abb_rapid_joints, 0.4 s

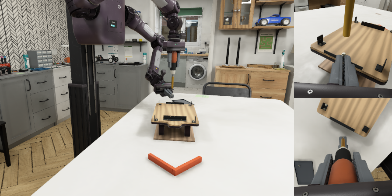R joints 110 2 -114 89 -67 20 38, 457 40 289, 1 -1 -100, -66 -75 1, 35. L joints 45 45 -118 95 47 -2 -125, 447 50 119, 69 -69 -24, -71 -71 0, 2. Torso joints 831. Base. Camera 778 -1045 395, -39 89 -25, 92 40 1
T_ROB_R: MoveAbsJ [110.2,1.9,-114.0,89.4,-67.3,19.9,38.4], vmax, fine, tool0;
T_ROB_R: g_MoveTo 34.5;
T_ROB_L: MoveAbsJ [44.8,45.1,-118.1,94.9,47.1,-1.9,-125.0], vmax, fine, tool0;
T_ROB_L: g_MoveTo 1.7;
Set_torso [831.0];
Set_base [0.0,0.0,0.0];

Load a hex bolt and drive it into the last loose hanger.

T_ROB_R: MoveAbsJ [107.8,1.1,-115.3,88.4,-66.0,18.0,38.2], vmax, fine, tool0;
T_ROB_R: g_MoveTo 0.4;
T_ROB_L: g_MoveTo 0.1;
Set_base [0.0,0.1,0.0];
